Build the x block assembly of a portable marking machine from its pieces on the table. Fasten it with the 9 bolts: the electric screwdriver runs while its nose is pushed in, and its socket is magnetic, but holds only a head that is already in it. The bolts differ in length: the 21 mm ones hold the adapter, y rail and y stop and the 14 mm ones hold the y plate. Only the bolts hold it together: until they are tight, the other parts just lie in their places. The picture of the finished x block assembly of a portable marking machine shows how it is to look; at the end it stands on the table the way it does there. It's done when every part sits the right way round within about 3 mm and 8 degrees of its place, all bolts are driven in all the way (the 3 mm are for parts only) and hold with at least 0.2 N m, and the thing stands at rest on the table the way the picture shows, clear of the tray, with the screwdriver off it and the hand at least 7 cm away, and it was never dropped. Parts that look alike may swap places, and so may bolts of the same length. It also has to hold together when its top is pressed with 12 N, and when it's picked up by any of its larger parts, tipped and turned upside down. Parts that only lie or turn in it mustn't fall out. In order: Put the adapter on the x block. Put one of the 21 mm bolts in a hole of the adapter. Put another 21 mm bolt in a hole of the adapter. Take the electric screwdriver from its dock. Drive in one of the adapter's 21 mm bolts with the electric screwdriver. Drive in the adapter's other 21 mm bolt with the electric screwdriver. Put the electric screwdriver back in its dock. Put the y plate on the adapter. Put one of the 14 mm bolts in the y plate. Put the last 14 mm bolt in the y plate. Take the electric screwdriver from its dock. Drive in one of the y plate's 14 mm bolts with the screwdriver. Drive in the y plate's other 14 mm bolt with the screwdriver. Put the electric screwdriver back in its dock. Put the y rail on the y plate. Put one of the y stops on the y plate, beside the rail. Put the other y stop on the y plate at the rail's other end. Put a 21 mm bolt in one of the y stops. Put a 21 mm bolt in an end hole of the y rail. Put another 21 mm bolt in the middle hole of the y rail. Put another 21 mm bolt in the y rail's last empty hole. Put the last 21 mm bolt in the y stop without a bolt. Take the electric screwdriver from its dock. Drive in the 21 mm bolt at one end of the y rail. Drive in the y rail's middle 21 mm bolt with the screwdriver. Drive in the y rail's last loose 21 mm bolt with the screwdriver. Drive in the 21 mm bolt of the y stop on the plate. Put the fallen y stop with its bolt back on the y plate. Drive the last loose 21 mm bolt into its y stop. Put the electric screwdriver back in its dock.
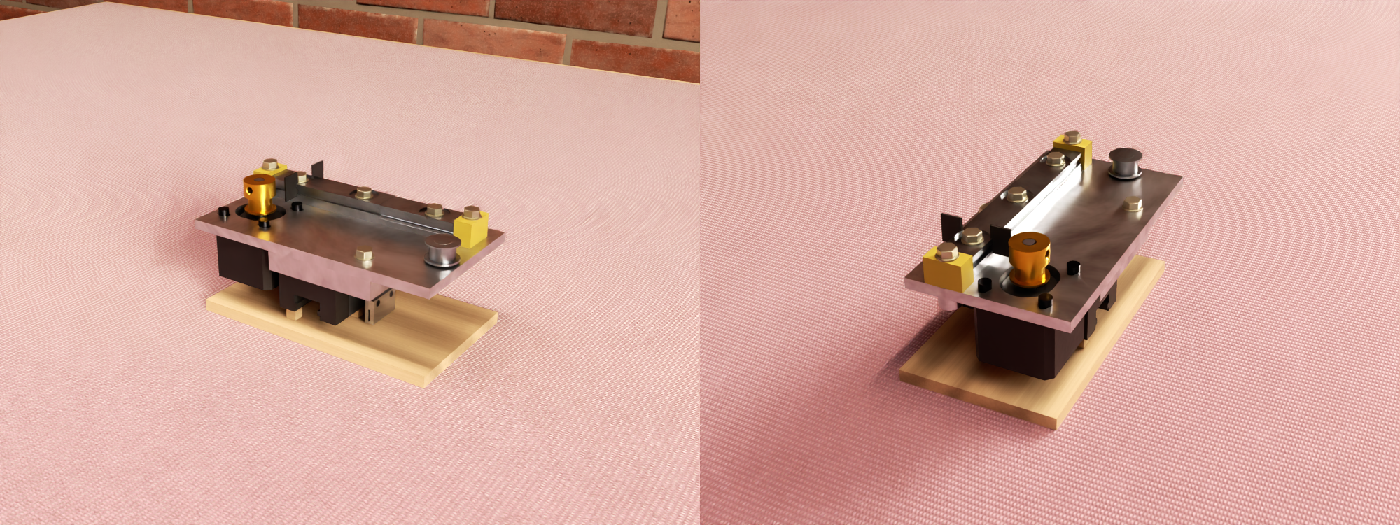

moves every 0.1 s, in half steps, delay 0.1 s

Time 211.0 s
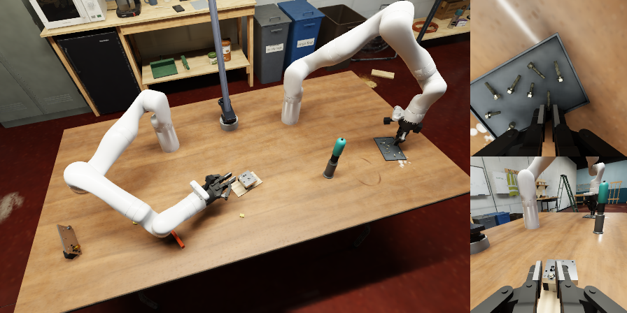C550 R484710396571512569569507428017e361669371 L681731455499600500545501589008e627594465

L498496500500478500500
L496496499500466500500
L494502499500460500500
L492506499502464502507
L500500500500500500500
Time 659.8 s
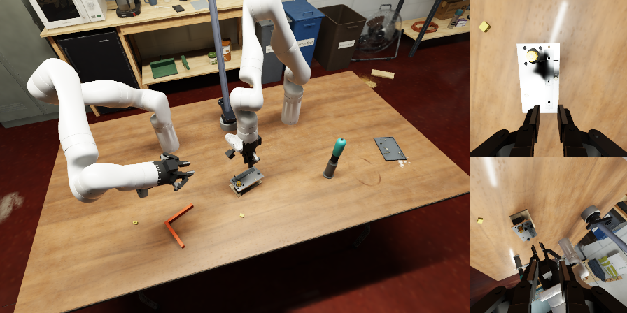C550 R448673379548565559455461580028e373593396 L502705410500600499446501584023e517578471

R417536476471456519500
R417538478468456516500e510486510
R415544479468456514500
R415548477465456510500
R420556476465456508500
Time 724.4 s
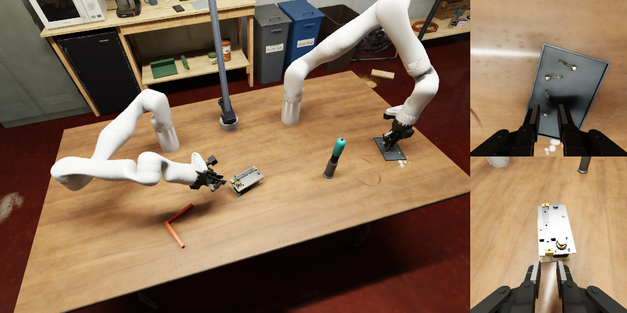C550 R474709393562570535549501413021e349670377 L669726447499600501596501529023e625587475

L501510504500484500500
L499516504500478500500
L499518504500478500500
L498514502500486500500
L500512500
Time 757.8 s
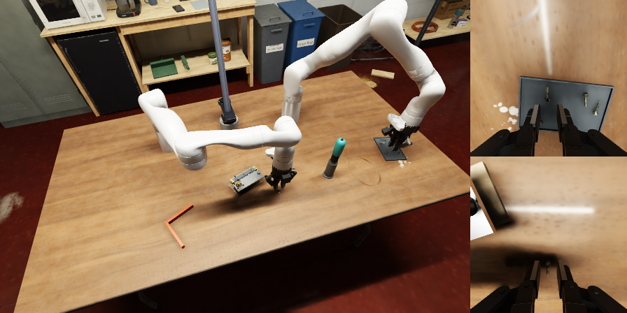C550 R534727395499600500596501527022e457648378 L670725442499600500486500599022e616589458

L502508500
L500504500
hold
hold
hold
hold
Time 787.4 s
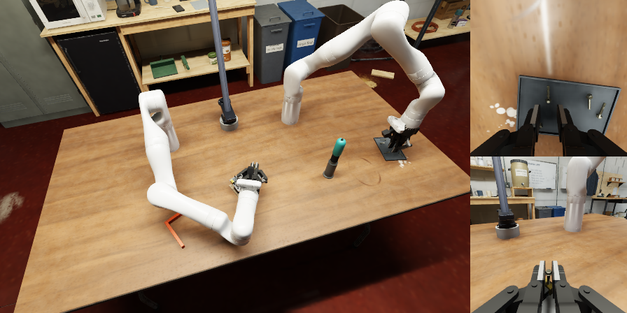C550 R509714413519512597598498481008e423698369 L671727442499600500485500599022e617591457

R500506498
R500506498
R499506496
R500506498
R500506500
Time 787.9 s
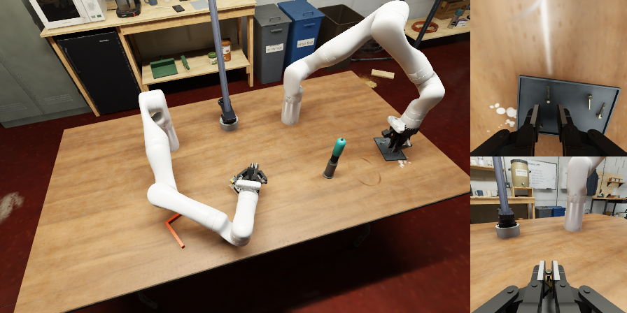C550 R509715413519512597598498481008e423698369 L671727442499600500485500599022e617591457

hold
hold
R500500500
hold
Re502418477
hold
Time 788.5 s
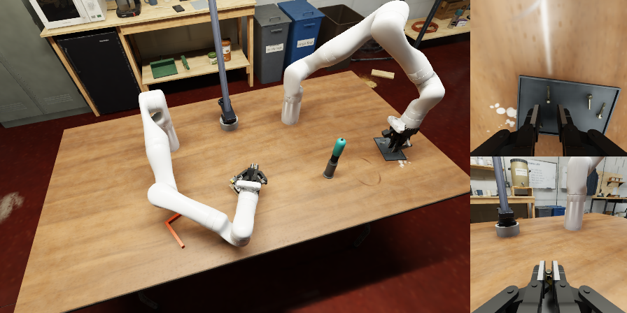C550 R509716413519512597598498481008e423699370 L671727442499600500485500599022e617591457

hold
hold
hold
hold
hold
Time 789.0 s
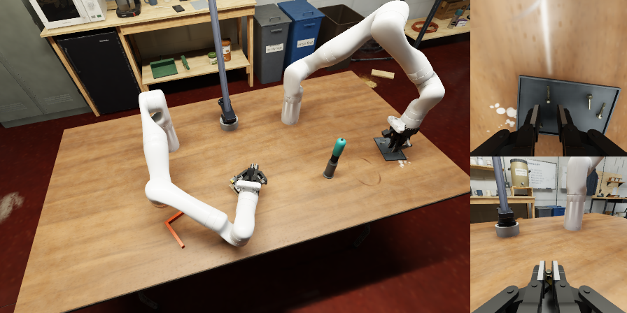C550 R509716413519512597598498481008e423688367 L671727442499600500485500599022e617591457

hold
hold
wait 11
R500500500500500500514
R500500500500500500509
hold
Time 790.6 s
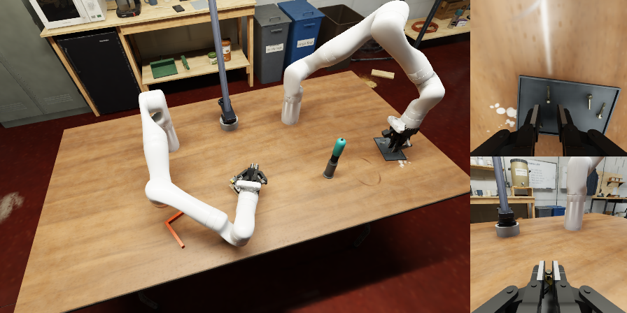C550 R509716413519512597598498481018e423688367 L671727442499600500485500599022e617591457

hold
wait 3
R500498500
R500496498
R499492494
R498488486
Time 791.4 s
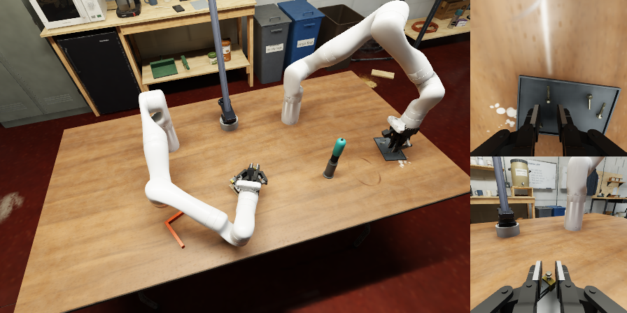C550 R509715412519512597598498481017e423688367 L671727442499600500485500599022e617591457

R494480479
R495474470
R495468462
R495466460
R495472470
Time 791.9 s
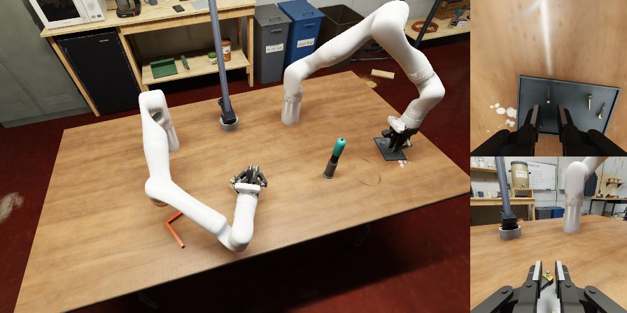C550 R508709405519512597598498481017e424684366 L671727442499600500485500599022e617591457

R497482482
R499490494
hold
hold
hold
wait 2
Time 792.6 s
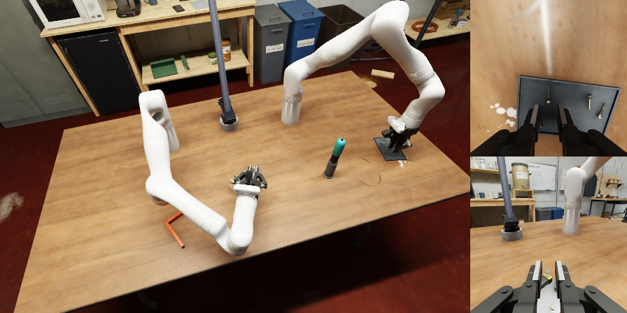C550 R507705401519512597598498481017e426681366 L671727442499600500485500599022e617591457

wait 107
L500502500500500500496
L500504500
L498510500
L498516500500500500506
L498518502
L498514500
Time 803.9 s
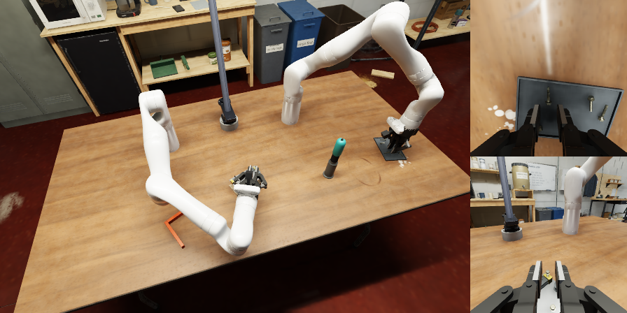C550 R507705401519512597598498481017e426681366 L671729442499600500485500599022e618592457

L500512498
L500510498500500500514
L500508500
L502504500500500500485
L500504500
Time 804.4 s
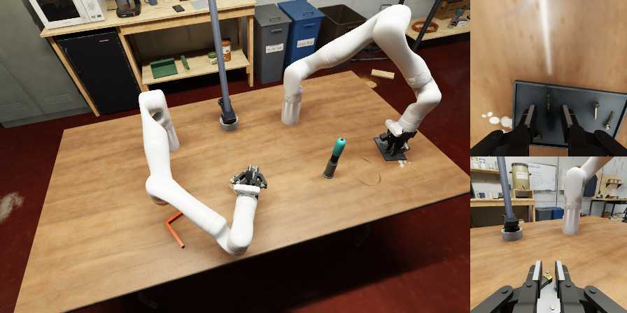C550 R507705401519512597598498481017e426681366 L671732442499600500485500599032e619594456

hold
hold
L498504502500500500491
L498504502500500500491
L499504504500500500491
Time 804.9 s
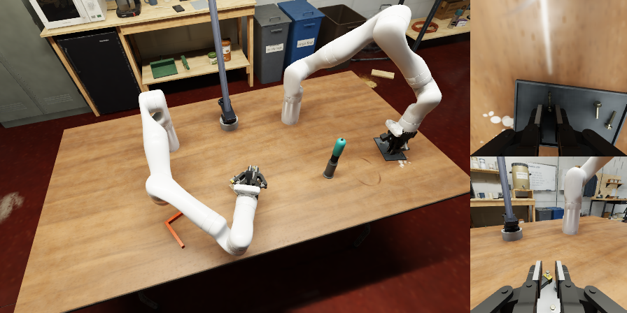C550 R507705401519512597598498481017e426681366 L671732442500600499486501599009e619594456

hold
hold
hold
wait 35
L500498502
L500492502
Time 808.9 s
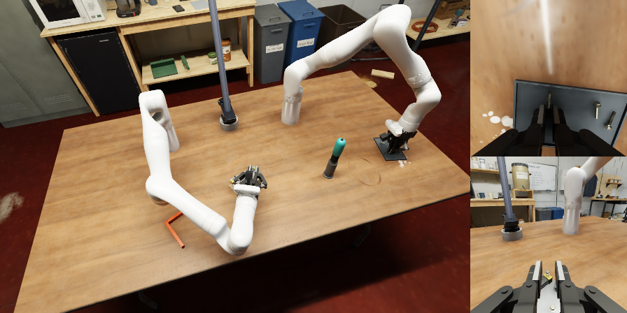C550 R507705401519512597598498481017e426681366 L671732442500600499486501599008e620594456

L500480500
L498470500
L489464506500498500500
L476464514
L463464521500496500500
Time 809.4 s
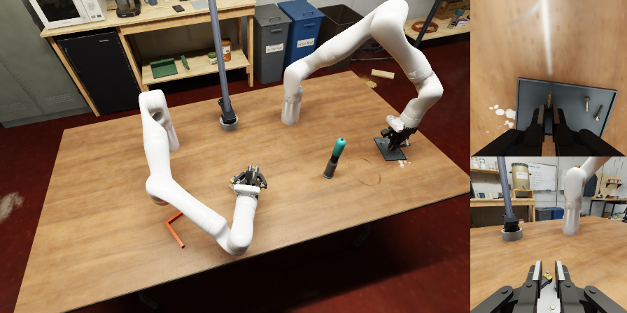C550 R507705401519512597598498481017e426681366 L669726443500600499485501599008e617590458

L450468529502492500500
L434476538502490502500
L422480542500488500500
L414480542500488500500
L411478538500488500500
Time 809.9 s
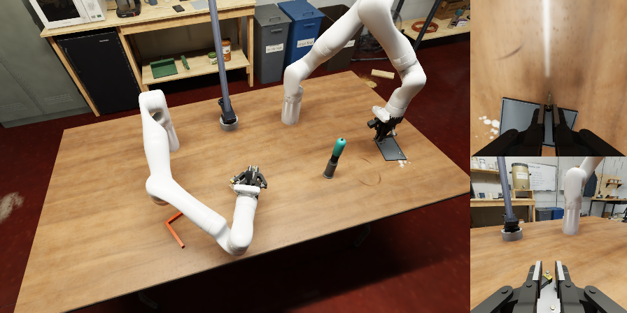C550 R507705401519512597598498481017e426682366 L653719452500600499477501597008e605579464

L411480534502486502500
L410482528502486502500
L408486519502486500500
L406490511500486500500
L403492505500484502500
